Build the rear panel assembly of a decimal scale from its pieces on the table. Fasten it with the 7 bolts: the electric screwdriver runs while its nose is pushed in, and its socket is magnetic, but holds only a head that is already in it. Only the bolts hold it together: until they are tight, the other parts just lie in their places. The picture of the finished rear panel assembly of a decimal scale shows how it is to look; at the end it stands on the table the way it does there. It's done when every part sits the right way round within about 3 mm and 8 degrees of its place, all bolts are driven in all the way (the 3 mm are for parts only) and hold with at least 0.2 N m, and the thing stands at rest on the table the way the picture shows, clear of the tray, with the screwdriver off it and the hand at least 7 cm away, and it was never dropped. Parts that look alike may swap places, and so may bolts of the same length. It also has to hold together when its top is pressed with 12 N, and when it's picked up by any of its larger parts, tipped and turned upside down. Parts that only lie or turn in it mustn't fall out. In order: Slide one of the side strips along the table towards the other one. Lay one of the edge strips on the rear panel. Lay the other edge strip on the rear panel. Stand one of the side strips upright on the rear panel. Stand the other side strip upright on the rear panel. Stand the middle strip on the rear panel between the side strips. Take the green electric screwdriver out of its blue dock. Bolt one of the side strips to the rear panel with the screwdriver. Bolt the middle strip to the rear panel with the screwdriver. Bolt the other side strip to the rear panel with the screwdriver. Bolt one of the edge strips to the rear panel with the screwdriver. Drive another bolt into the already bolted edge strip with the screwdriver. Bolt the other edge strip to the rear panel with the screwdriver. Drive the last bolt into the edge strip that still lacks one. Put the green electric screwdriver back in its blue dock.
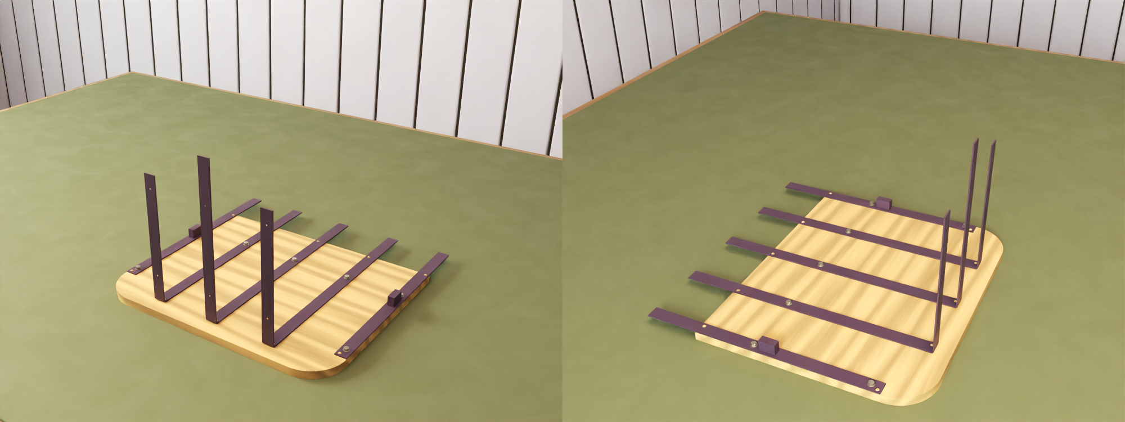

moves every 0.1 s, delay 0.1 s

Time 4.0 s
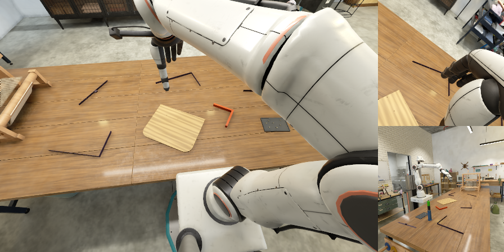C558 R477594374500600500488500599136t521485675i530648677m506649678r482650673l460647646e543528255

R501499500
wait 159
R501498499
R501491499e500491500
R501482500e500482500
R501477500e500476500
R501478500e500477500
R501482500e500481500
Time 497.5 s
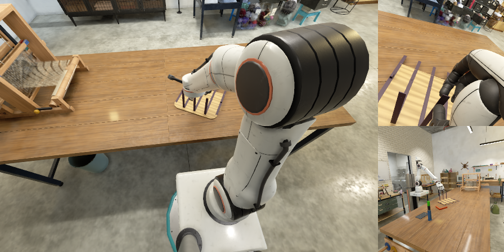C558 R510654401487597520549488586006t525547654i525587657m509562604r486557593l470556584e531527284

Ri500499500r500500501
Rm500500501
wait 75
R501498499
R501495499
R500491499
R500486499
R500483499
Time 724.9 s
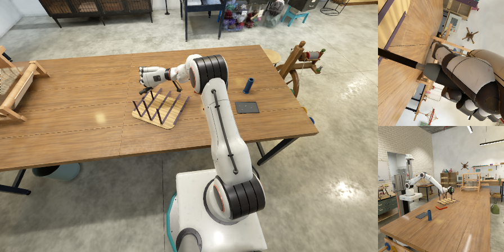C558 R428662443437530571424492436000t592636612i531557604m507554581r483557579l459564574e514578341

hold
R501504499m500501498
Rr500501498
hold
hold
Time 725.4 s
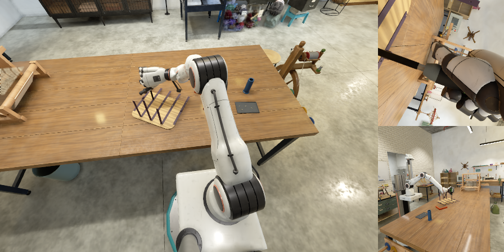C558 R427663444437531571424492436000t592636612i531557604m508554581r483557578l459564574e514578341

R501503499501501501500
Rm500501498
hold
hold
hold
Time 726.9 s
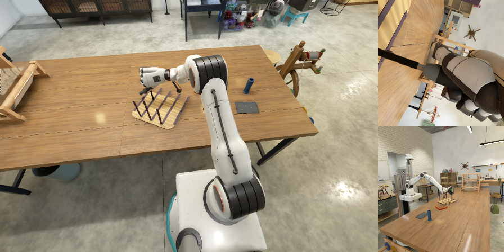C558 R428663444438531572423492437000t592636612i531557604m508554581r483557578l459564574e514578341

hold
R502503499
R502503499502501501500
R501504498
hold
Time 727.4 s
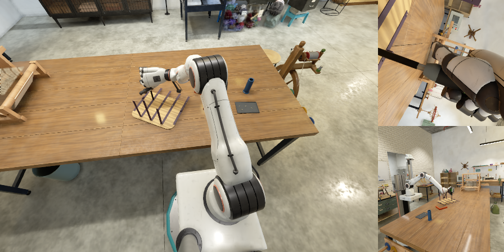C558 R428663444439531573422492438000t592636612i531557604m508554581r483557578l459564574e514578341

R501503499501500501500
R501503499i500501495
hold
hold
hold
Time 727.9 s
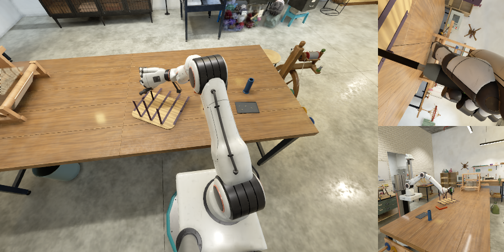C558 R428664444439531573422492438000t592636612i531556603m508554581r483557578l459564574e514578341

hold
R501503499501501501500
R501498499500500500500m500501497
hold
R501500499r500501498
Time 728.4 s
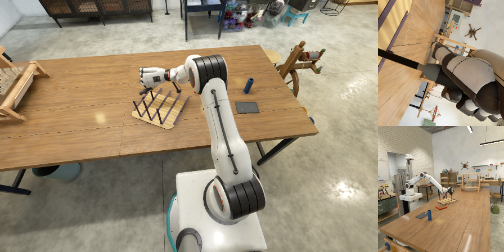C558 R428663444438532572423492437000t592636612i531556603m508554580r483557578l459564574e514578341

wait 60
Ri500501495
hold
hold
hold
hold
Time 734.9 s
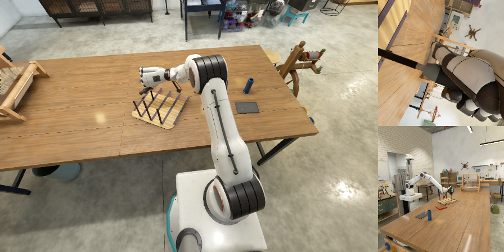C558 R428663444439532572422492437000t592636612i531556603m508554580r483557577l459564574e514578341

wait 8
R503500497501500502500
R507498495503500504500
R511496492506500507500
R515495488508500510500r500501498
R517495486509500512500
R519496485510500514500
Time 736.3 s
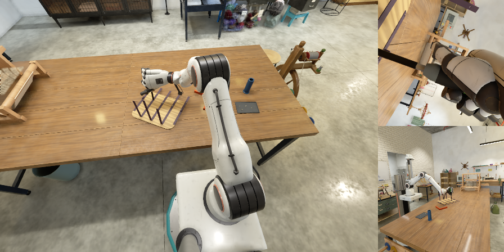C558 R432661440436518574423489437000t592636612i531556603m508554580r483557577l459564574e517577341

R518497485510500513500
R516497488508500511500
R512495491506500508500
R506491495
R502486498
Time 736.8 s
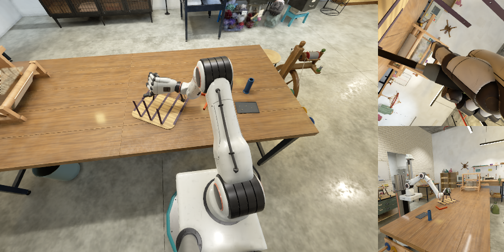C558 R440658434435494576426485435000t592636612i531556602m508554580r483556577l459564574e520580343

R501482500
R512483498499499499500
R529487495498499497500
R543492494498499496500
R548496495498499496500
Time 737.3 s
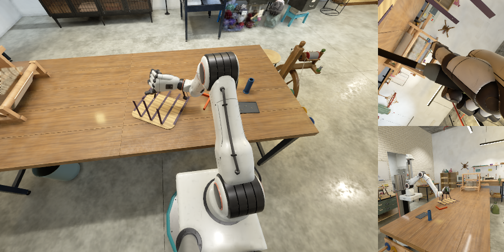C558 R448651433434497575426486435000t592636612i531556602m508554580r483556577l459564574e526573340

R551498495498499495500
R551498494498498495500
R552499493498498495500
R552500494498499495500
R552500494498499495500
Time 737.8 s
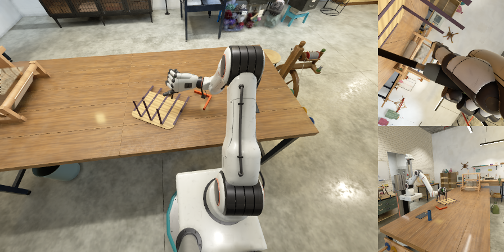C558 R474651429433504574426490433000t592636612i531556602m508554580r483556577l459564574e540568336

R553500493498499495500
R553500493498499495500
R550499493498499494500
R550499493498499494500
R551501492497499495500
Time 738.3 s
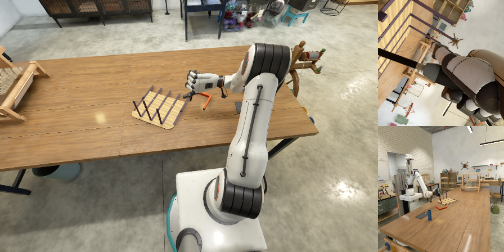C558 R502651425432513572427495432000t592636612i531556602m508554580r483556577l459564574e553565332

R551502493497499495500
R550501493498499495500
R549500494498499495500
R550501494498499494500
R551501494498499494500
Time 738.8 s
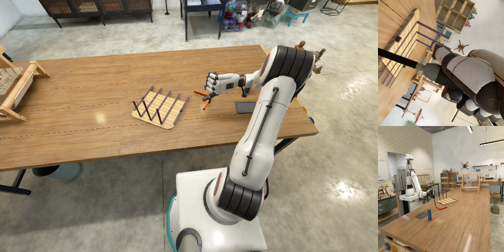C558 R529653421432521570428499431000t592636612i531556602m508554580r483556577l459564574e565567329

R551501493498499495500
R551501492498499495500
R550502492498499494500
R548503493498499494500
R546503495498499495500
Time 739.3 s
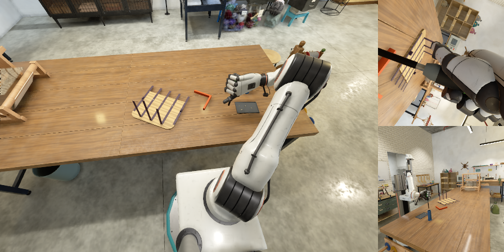C558 R556655417433529568430503429000t592636612i531556602m508554580r483556577l459564574e576572327

R539507495498499496500
R524513495499500497500
R512515497
R504513498
R500508499
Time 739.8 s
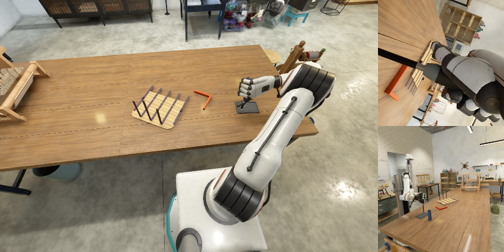C558 R571661415433533566431505428000t592636612i531556602m508554580r483556577l459564574e582579328

R499503499
hold
R500499499499500498500
R500498499
hold
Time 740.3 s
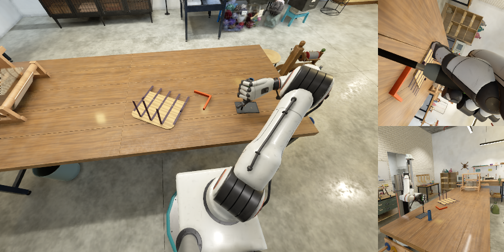C558 R571663415433534567431506428000t592636612i531556602m508554580r483556577l459564574e582579328

hold
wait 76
R500499500
R500500501
R500501501
R500501501
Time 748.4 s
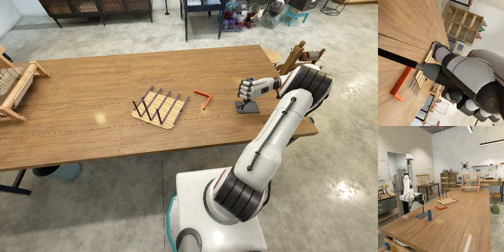C558 R571663415434534566431506428000t592636612i531556602m508554580r483556577l459564574e582580328

R500501500
R500502499
R500502498
R500502499
R502501500500502500500
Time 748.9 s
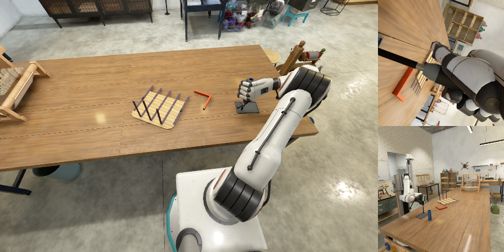C558 R572664416434534566431506428000t592636612i531556602m508554580r483556577l459564574e582581329

R505501501500503500500
R511501502500506500500r500501498
R517501503500510500500
R522500503501512500500
R526500504501514500500
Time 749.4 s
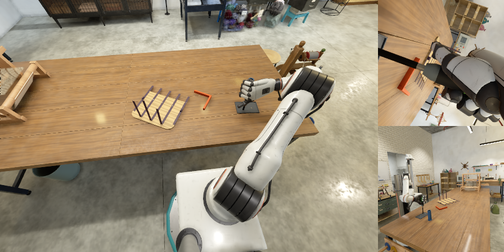C558 R578665418442535573423505437000t592636612i531555602m508554580r483556576l459564574e584580326

R527500504501515500500
R527500504501515500500
R527500504501515500500
R527500503500514499500
R528499502501515499500
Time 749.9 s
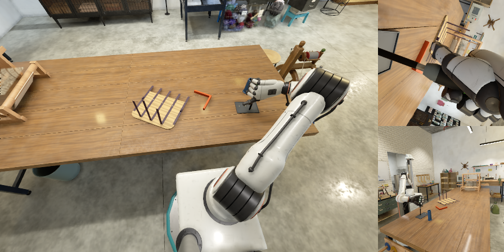C558 R593665422463535586409505459000t592636612i531555602m508554580r483556576l459564574e588576321

R527499501501514500500
R522500501501510500500
R517500501501506499500
R511500500501504499500
R506500499
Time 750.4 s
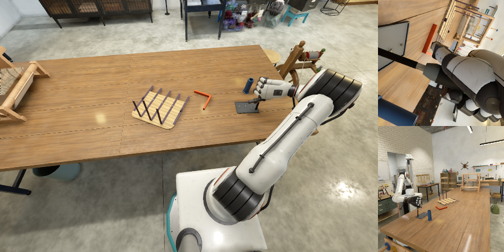C558 R606665424479535591403506476000t592636612i531555602m508554580r483556576l459564574e590575318

R502497498
R498495498
R493496497500497497500
R487498498499493494500
R482501498498490491500
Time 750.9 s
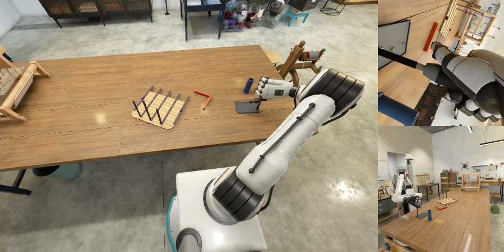C558 R605664423478535591404508474000t592636612i531555602m508554580r483556576l459564574e588574317

R479504498497488489500
R477506497496488488500
R476508497495487487500
R477508497494488487500
R478509497493488487500
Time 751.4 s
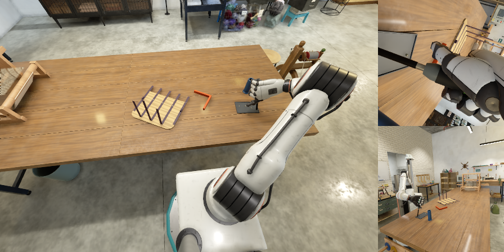C558 R593669422468546583416526453000t592636612i531555602m508554580r483556576l459564574e581570321

R479510496493488487500
R479511495493488487500
R481512495492489488500
R483513495491489488500
R484514495491489487500
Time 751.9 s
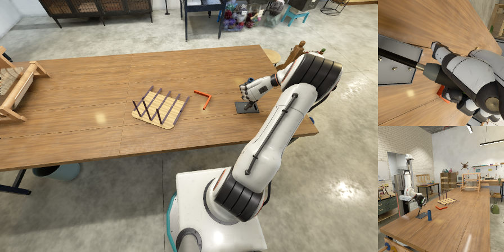C558 R583677419464563568436536432000t592636612i531555602m508554580r483556576l459564574e573569326

R484515495491490487500
R485516495491490487500
R487516494490491487500
R488516493490491487500
R489516493490491487500
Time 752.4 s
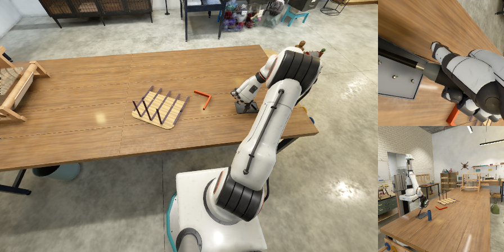C558 R575687416469581550459536416000t592636612i531555602m508554580r483556576l459564574e564570332

R491517493489492487500
R492519493489493487500
R493519492489493487500
R494518493488493487500
R496515494490495488500
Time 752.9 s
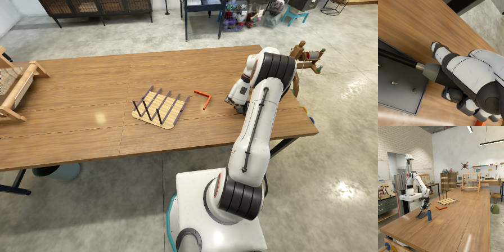C558 R572698411483594529480525405000t592636612i531555602m508554580r483556576l459564574e556578340

R497511495493497491500i501501495
R498505496496498495500
R499501498
hold
Rm499501498
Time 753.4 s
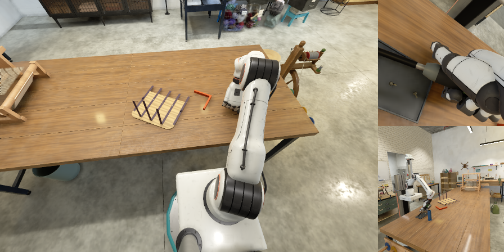C558 R572703409492598519487518403000t592636612i531555601m508554580r483556576l459564574e554582343

hold
hold
Rm500501498r500501498
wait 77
R501499499
R502500500
R503501500
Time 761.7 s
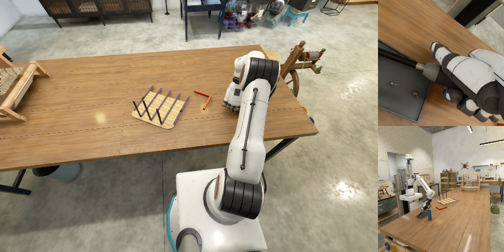C558 R572703409492598520486518403000t592636612i531555601m508554579r483556576l459564574e554582343

R503500500
R503499499
R503499499
R503499498
R503499498
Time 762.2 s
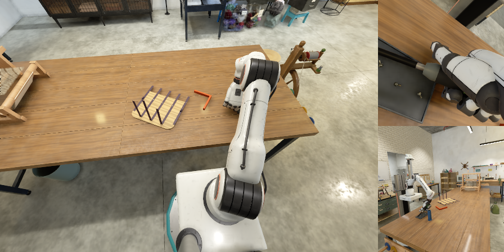C558 R574703409493598520487518403000t592636612i531555601m508554579r483556576l459564574e555583343

R502499499
hold
hold
R500498498
R498497498
R496497499
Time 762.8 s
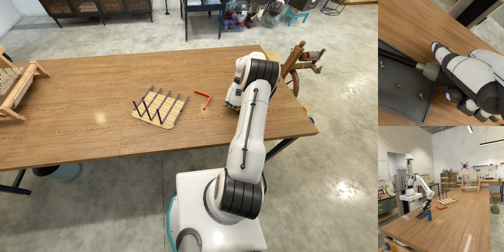C558 R574703409493598519487518403000t592636612i531555601m508554579r483556576l459564574e555582343

R494496499
R494496499
R496497499
hold
hold
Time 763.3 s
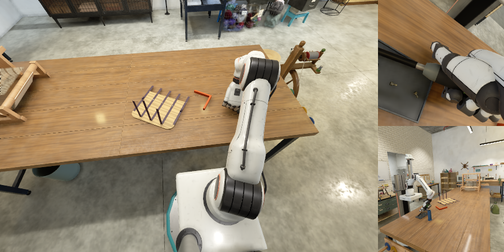C558 R572703409493598520486518403000t592636612i531555601m508554579r483556576l459564574e554581343

hold
hold
hold
hold
hold
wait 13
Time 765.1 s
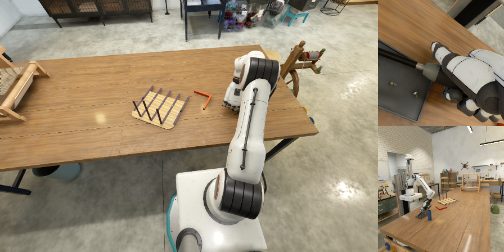C558 R572703409492598520486518403000t592636612i531555601m508554579r483556576l459564574e554582343

hold
hold
hold
hold
hold
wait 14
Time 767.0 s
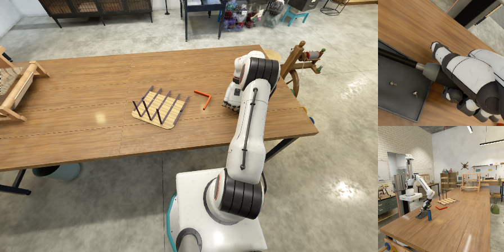C558 R572703409492598520486518403000t592636612i531555601m508554579r483556576l459564574e554582343

hold
hold
hold
hold
hold
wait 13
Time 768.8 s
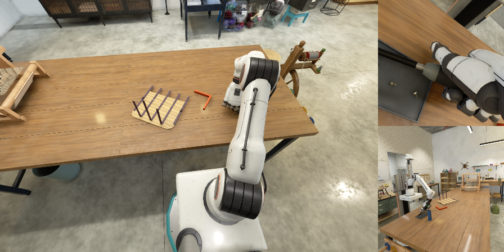C558 R572703409492598520486518403000t592636612i531555601m508554579r483556576l459564574e554582343

hold
hold
hold
hold
hold
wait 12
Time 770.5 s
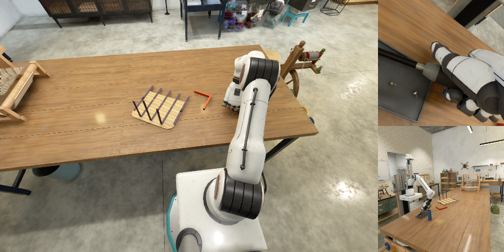C558 R572703409492598520486518403000t592636612i531555601m508554579r483556576l459564574e554582343

hold
hold
hold
hold
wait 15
R499496499
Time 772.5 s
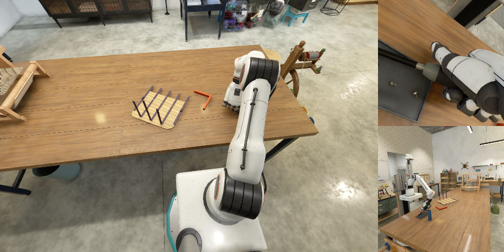C558 R572703409492598520486518403000t592636612i531555601m508554579r483556576l459564574e554582343

R499490499
R494483500500501501500
R484477502501502504500
R473475504502503507500
R463475506503505510500
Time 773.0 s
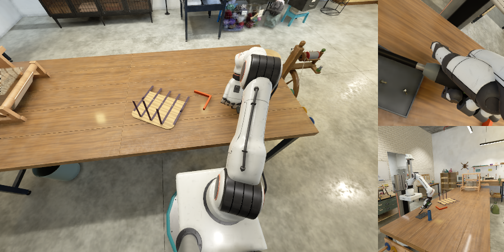C558 R565694410487597522483520403000t592636612i531555601m508554579r483556576l459564574e552576340

R456476507503507513500
R454475507504507514500
R454475506505507515500
R455475505505507515500
R454474505505507516500
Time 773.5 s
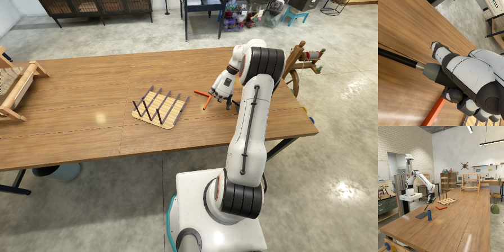C558 R539681415468589533465521409000t592636612i531555601m508554579r483556576l459564574e548568336

R455474505505508517500
R455474504505508518500
R456475502505508517500
R456476501505508517500
R458478502506508518500
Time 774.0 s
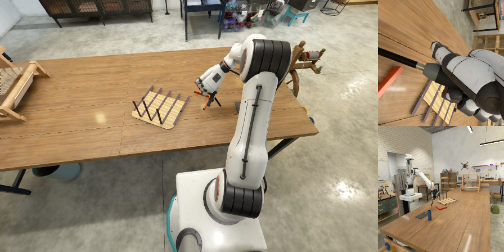C558 R514667419450573547446516417000t592636612i531555601m508554579r483556575l459564574e545560330

R458480502506508518500
R460481501506508518500
R461482500506508518500
R462484498506508517500
R463486498506508517500i500501496
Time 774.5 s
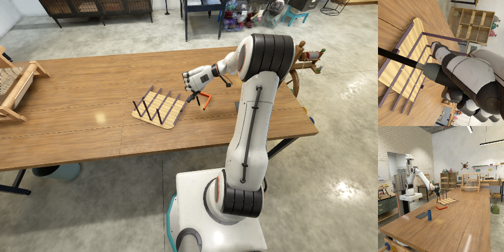C558 R491656422439548563430505429000t592636612i531555601m508554579r483556575l459564574e541556326

R465488496505507517500
R472495496505506514500
R483507497503504509500i500501496
R493516498
R499515499
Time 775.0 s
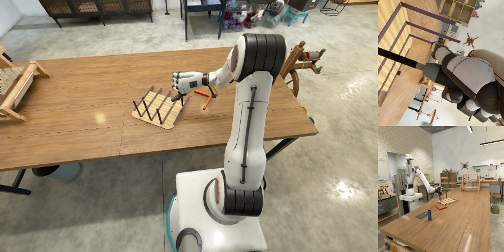C558 R478656421437531571424495435000t592636612i531555600m508554579r483556575l459564574e538558328

R501509500
R501504499500500500500i500501496r500501498
hold
hold
hold
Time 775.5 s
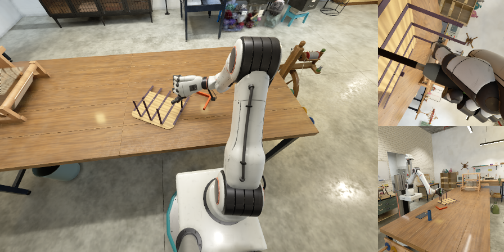C558 R478659421437530572424495435000t592636612i531554600m508554579r483556575l459564574e539559330

Ri500501496
hold
hold
hold
hold
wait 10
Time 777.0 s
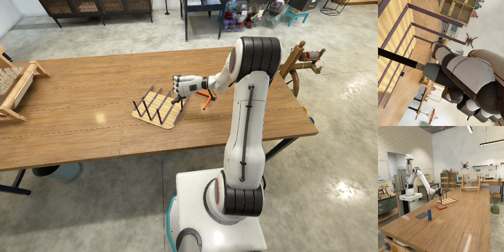C558 R478659421437530572424495435000t592636612i531554600m508554579r483556575l459564574e539559330

hold
hold
hold
hold
hold
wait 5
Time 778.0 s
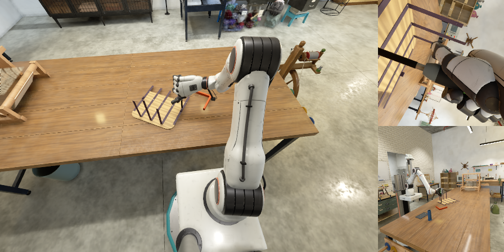C558 R478659421437530572424495435000t592636612i531554600m508554579r483556575l459564574e539559330

hold
hold
hold
hold
hold
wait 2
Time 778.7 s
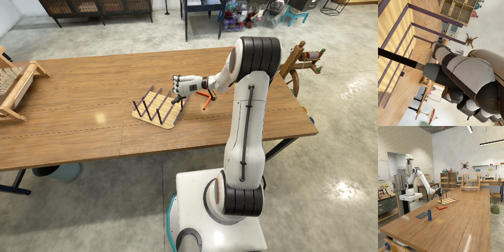C558 R478659421437530572424495435000t592636612i531554600m508554579r483556575l459564574e539559330

hold
hold
hold
hold
hold
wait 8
